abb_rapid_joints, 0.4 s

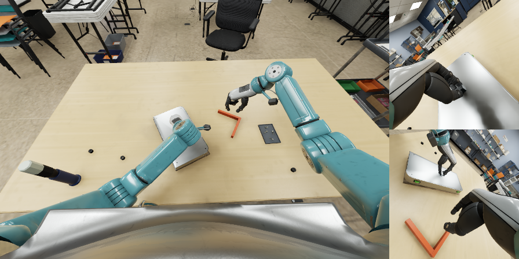R joints 47 24 -25 74 67 -85 -57, 543 -190 885, 0 0 -100, 25 97 0, 15, tips 16 26 124, 16 67 125, 6 44 74. L joints 24 0 -47 95 -31 -93 73, 478 65 819, 14 4 -99, -85 -51 -14, 5, tips 15 -33 124, 25 -52 126, 7 -54 126. Torso joints 327. Base. Head -1 58. Camera 130 -1 1368, 53 -1 -85, -2 -100 0
T_ROB_R: MoveAbsJ [47.2,24.4,-25.1,74.3,66.9,-84.9,-57.1], vmax, fine, tool0;
T_ROB_R: g_MoveTo 14.8;
T_ROB_R: Set_thumb [15.6,25.8,124.2];
T_ROB_R: Set_index [15.6,67.3,125.3];
T_ROB_R: Set_middle [6.0,43.9,74.5];
T_ROB_L: MoveAbsJ [24.0,0.3,-46.8,94.8,-30.6,-93.1,72.7], vmax, fine, tool0;
T_ROB_L: g_MoveTo 5.0;
T_ROB_L: Set_thumb [15.1,-33.4,124.0];
T_ROB_L: Set_index [25.0,-52.5,126.3];
T_ROB_L: Set_middle [6.7,-54.3,125.5];
Set_torso [326.9];
Set_base [0.0,0.0,0.0];
Set_head [-1.2,57.7];

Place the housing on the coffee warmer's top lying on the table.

T_ROB_R: MoveAbsJ [47.1,24.4,-25.1,74.4,66.9,-84.9,-57.0], vmax, fine, tool0;
T_ROB_R: g_MoveTo 14.3;
T_ROB_R: Set_thumb [15.5,25.9,124.2];
T_ROB_R: Set_index [15.4,67.6,125.3];
T_ROB_R: Set_middle [6.0,43.8,74.5];
T_ROB_L: MoveAbsJ [24.2,0.1,-46.3,95.6,-29.9,-93.9,71.9], vmax, fine, tool0;
T_ROB_L: g_MoveTo 0.0;
T_ROB_L: Set_thumb [19.0,-48.3,119.1];
T_ROB_L: Set_index [23.0,-44.5,124.3];
T_ROB_L: Set_middle [5.8,-46.3,121.5];
Set_base [0.0,-0.2,0.0];
